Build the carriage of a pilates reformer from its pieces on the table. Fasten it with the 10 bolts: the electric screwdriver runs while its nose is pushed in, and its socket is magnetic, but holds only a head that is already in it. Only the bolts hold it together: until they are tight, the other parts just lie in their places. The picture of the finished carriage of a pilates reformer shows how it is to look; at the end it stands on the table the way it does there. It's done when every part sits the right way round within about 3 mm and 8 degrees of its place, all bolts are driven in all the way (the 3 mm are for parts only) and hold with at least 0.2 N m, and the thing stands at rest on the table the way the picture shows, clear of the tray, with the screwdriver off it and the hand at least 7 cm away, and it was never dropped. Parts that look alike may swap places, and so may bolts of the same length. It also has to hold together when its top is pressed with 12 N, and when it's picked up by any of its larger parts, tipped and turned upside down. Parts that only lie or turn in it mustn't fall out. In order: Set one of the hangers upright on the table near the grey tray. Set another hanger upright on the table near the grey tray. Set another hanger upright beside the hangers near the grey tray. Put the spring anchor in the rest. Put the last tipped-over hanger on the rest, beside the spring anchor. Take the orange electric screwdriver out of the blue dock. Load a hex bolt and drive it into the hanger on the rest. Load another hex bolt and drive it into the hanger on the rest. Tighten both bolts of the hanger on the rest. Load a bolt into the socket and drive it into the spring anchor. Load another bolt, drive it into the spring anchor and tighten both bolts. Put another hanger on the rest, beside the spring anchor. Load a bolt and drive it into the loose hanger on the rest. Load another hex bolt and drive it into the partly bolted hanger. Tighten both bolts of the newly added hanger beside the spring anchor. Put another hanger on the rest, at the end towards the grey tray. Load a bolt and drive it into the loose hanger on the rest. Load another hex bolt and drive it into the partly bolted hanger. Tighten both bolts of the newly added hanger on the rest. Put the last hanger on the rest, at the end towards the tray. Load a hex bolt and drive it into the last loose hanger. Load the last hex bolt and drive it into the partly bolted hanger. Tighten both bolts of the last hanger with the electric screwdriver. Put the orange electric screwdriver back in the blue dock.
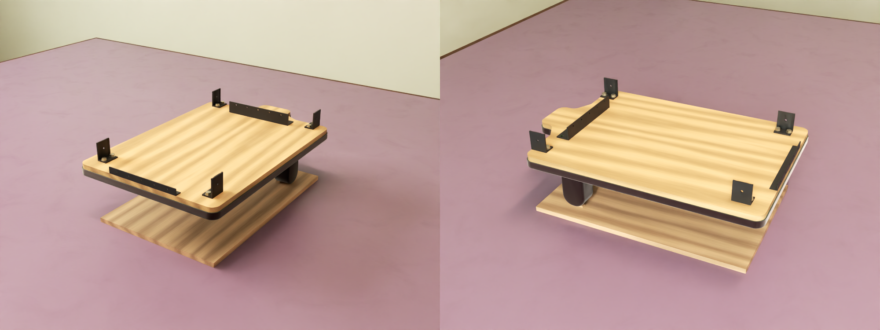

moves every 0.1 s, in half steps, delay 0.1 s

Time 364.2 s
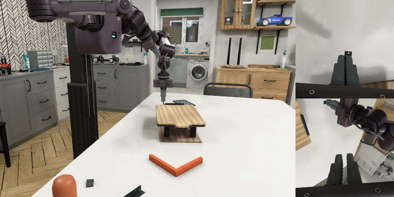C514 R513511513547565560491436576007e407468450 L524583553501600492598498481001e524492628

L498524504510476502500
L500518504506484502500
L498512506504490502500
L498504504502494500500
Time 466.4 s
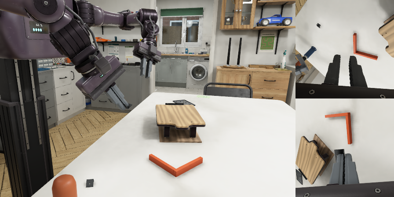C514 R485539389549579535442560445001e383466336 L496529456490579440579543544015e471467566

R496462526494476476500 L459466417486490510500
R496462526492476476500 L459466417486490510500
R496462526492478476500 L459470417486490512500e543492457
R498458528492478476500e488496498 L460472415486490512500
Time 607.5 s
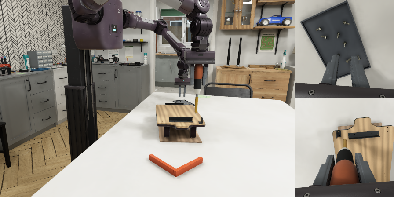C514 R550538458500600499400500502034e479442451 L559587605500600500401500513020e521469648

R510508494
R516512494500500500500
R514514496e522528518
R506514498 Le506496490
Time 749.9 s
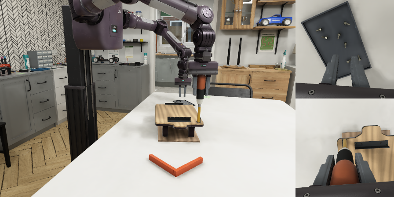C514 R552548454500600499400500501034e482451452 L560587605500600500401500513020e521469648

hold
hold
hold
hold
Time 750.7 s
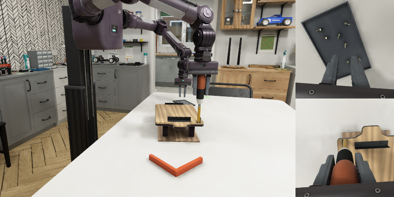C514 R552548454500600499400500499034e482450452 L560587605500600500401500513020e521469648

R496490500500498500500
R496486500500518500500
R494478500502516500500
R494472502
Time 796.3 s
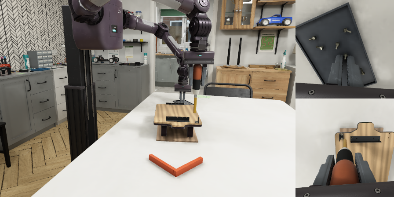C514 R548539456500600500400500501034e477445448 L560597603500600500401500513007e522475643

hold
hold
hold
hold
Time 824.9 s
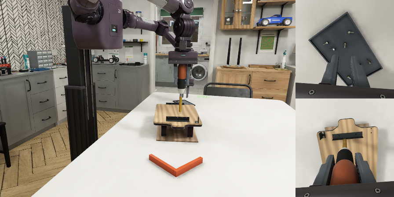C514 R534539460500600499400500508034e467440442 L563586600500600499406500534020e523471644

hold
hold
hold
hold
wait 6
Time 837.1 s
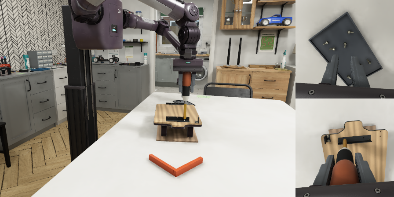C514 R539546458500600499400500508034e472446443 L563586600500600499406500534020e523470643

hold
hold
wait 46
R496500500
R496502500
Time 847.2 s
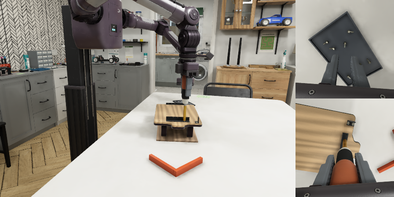C514 R539549459500600499532500405034e473449443 L563587600500600499406500534020e523470643

R496516500502424500500 L500498498502500500500
R496514500502426500500e502514498
R496514498502426498500
R496514498502424498500e502510500
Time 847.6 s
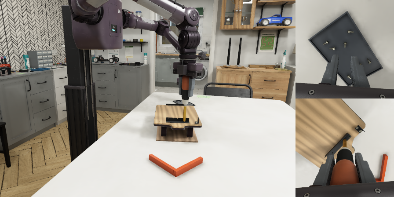C514 R539549459500600500578500438034e473449443 L563587600500600500406500534020e524470643

R494516498502424500500e504514500
R496516498500424500500
R496518498500440500500
R496518498500470500500
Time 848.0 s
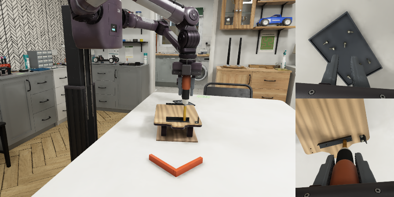C514 R539549459499600500599500485034e473448444 L563587600500600500406500534020e524470642

L498498500
R496518496502498500500
R496518498
R496520498
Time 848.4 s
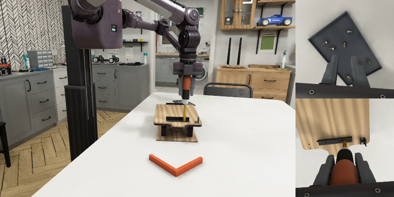C514 R539549459499600500599501489034e473448444 L563587600500600500406500534020e524470642

hold
hold
R496514500
R496504500
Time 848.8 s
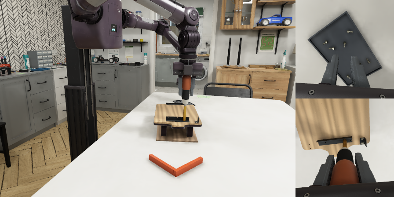C514 R539549459499600500599501489034e473448444 L563587600500600500406500534020e524470642

R496496500
R496496500
R496496500
R496494500
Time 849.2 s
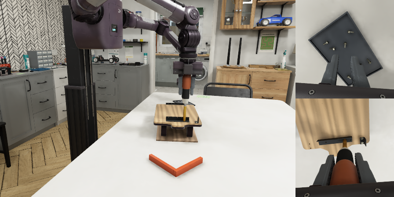C514 R539548459499600500599501489034e472447443 L563587600500600500406500534020e524470643

L498498500
hold
hold
hold
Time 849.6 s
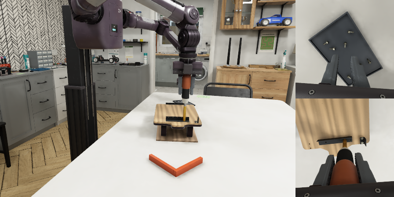C514 R539548459499600501599501489034e472447443 L563586600500600500406500534020e524470643

hold
hold
hold
hold
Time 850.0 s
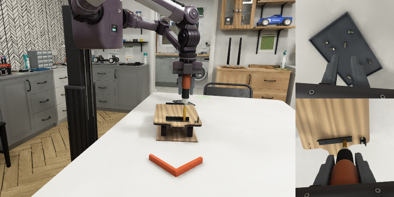C514 R539548459500600501599501489034e472447443 L563586600500600500406500534020e523470643

hold
hold
hold
hold
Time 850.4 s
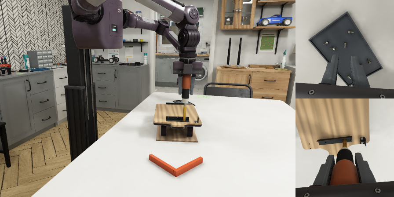C514 R539548459499600501599501489034e472447443 L563587600500600500406500534020e523470643

hold
hold
hold
hold
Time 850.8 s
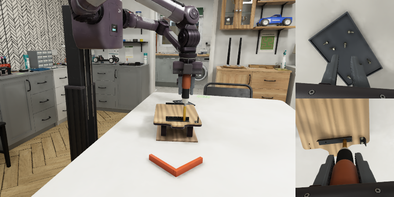C514 R539548459499600501599501489034e472447443 L563587600500600500406500534020e523470643

R496496500498528500500
R496496500498572500500
R496496500500600500500
R496494500500608500500
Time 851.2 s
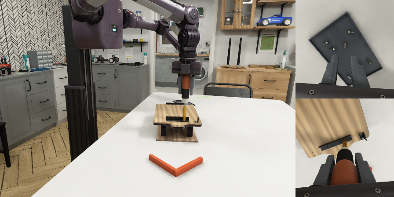C514 R539548459500600500584500446034e471450442 L563587600500600500406500534020e523470643

R496494500500608500500
R498494500500606500500
R498494500500606500500e504512502
R498496502500608500500e506500506
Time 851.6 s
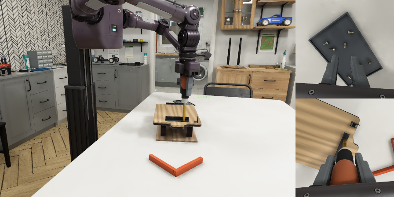C514 R538548458499600500518500402034e471454441 L563587600500600500406500534020e523470643

R498494502500608500500
R498494502500606500500e506500504
R498496500500606498500
R496496500500608500500e506500504
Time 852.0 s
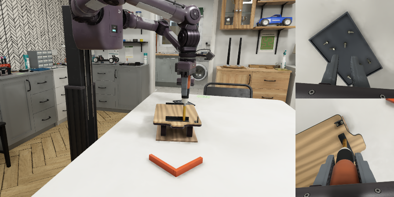C514 R539548458500600500441500419034e470454440 L564586600500600500406500534020e523470643

R496496500500608500500e508496506
R498494500500608500500
R498494500500608500500e508500506
R496496500500606500500
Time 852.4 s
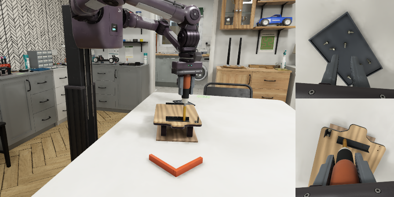C514 R539548458500600500402500479034e470455440 L563587600500600500406500534020e524469643

R496494502498606500500e508496508
R496494502498608500500
R496494502500608500500e508498506
R496496500500608500500
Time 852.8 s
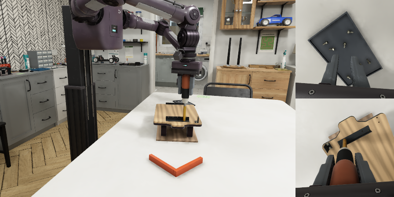C514 R538548458500600499417500556034e470455440 L563587600500600500406500534020e523470643

R496494502500606500500e508494508
R496496502500608500500e506496506
R496494502500608500500e506500506
R496494500500608500500e508500506
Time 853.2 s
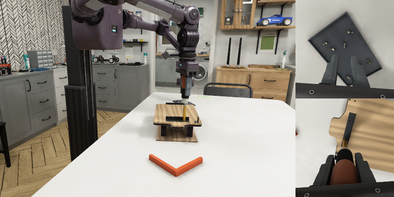C514 R538548458500600500495500600034e470454441 L563586600500600500406500534020e523470643

R496494500500608500500
R498494502500606500500
R498498500500578500500e508512504
R498496502500536500500 Le502504494
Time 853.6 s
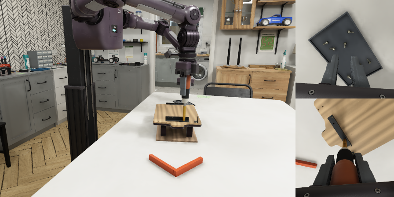C514 R538548458499600500563501578034e470456440 L563586600500600500406500534020e524469643

R498504502
R496514502e508506506
R496512502
R496498500
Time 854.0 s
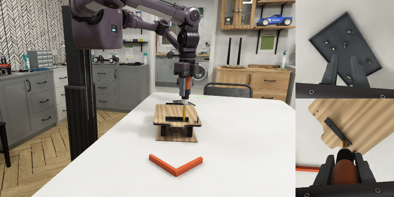C514 R538549459499600499566501575034e471456441 L563586600500600500406500534020e523470643

R496492500
hold
R496494500
R496492500
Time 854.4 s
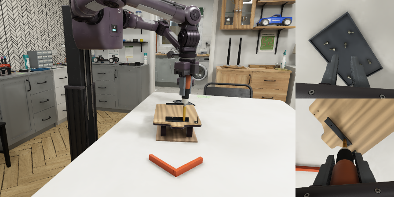C514 R538548459499600500566501575034e470456440 L564587600500600500406500534020e523470643

R496490502500490500500
R498490502500478500500
R498490502500488500500
R498490500500512498500
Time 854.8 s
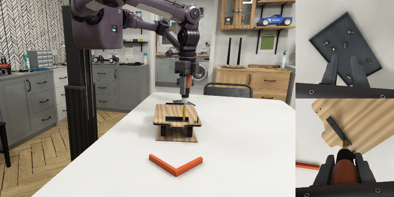C514 R538547459499600500559501581034e470455440 L563586600500600500406500534020e523470643

R496490500500518498500
R496492500500510500500e508492506
hold
hold
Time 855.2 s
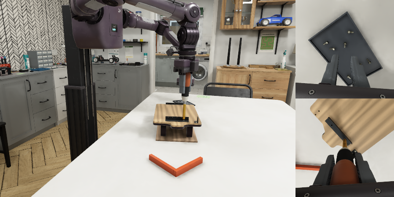C514 R538546459500600500566500575034e470454440 L563586600500600500406500534020e523470643

hold
hold
R496496500
hold
hold
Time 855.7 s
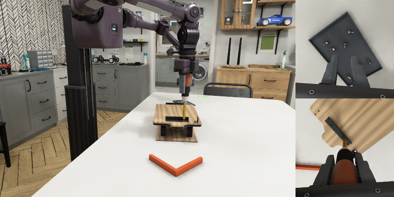C514 R538546459500600500566500575034e470454440 L563587600500600500406500534020e523470643

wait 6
R498492502
R498488502500492500500e510484508
R498484502500458500500
R496484500500424500500e508474510
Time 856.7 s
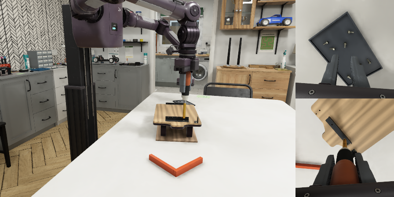C514 R538544459499600500561500580034e470453440 L564586600500600500406500534020e524469642

R494486500500408500500
R496484500498404498500
R494484500500404500500e504476510
R492484500500406500500
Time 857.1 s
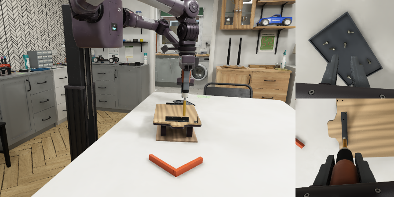C514 R538542459500600500486500599034e470446441 L563587600500600500406500534020e523470643

R492484502500404500500
R490486504500404500500
R488490504500404500500
R488490506500404500500
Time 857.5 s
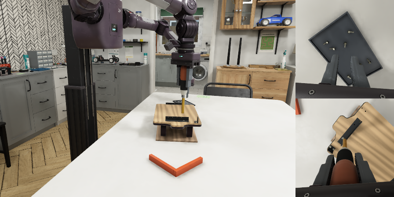C514 R536539459500600500424500564034e469442442 L563587600500600500406500534020e523470643

R488492504500404500500
R490494504500410498500
R492496502500444498500
R496496500
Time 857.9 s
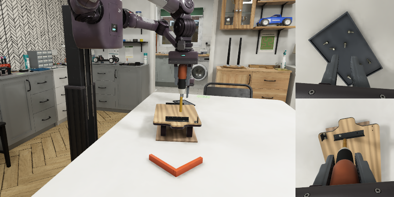C514 R534539460500600500400500509034e467439442 L563587600500600500406500534020e523470643

R498496500500498500500
hold
hold
hold
hold
